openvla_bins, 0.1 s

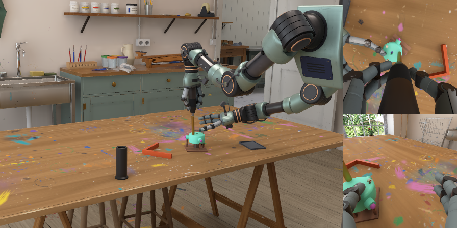R 141 49 2003, -96 24 14, 7 -28 96, 120, tips 0 -69 145, 12 68 147, -12 68 147. L 89 -34 1868, 3 96 27, -71 21 -67, 26, tips 0 22 145, 12 -21 146, -12 -21 146. Base. Camera 553, 3 -98 -21

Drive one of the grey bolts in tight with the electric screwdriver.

128 128 128 128 128 128 243 128 128 128 128 128 128 128 128 128 128 128 128 128 128 128 24 128 128 128 128 128 128 128 128 128 128 128 128
